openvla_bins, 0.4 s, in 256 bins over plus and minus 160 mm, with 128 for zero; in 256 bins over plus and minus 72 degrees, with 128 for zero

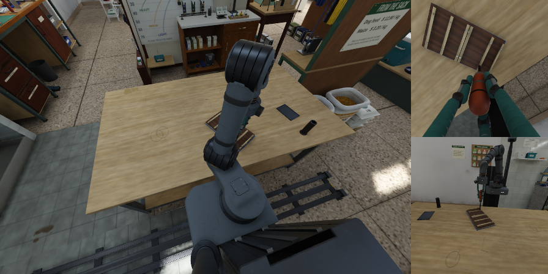R 193 -54 760, 0 56 83, 94 -29 19, 33. Base. Camera 773, 0 -56 -83

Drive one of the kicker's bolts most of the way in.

128 128 128 128 128 128 0 128 128 128
